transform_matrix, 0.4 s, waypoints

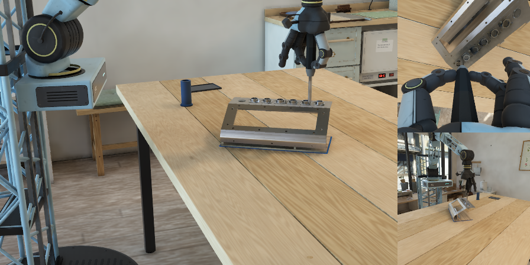R 800 14 226, 0 5 -100, -43 90 4, 21, tips 0 -26 158, 30 95 177, 0 19 160, -30 95 176. Camera 408 -1680 579, 3 95 -31, 100 -4 -3
matrix: -0.903 -0.430 -0.002 0.800 -0.430 0.902 0.047 0.014 -0.019 0.043 -0.999 0.226; gripper: 0.021; thumb: 0.000 -0.026 0.158; index: 0.030 0.095 0.177; middle: 0.000 0.019 0.160; ring: -0.030 0.095 0.176

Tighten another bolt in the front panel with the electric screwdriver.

matrix: -0.903 -0.430 -0.001 0.800 -0.430 0.902 0.047 0.014 -0.019 0.043 -0.999 0.225; gripper: 0.006; thumb: 0.000 -0.014 0.152; index: 0.030 0.095 0.176; middle: 0.000 0.000 0.150
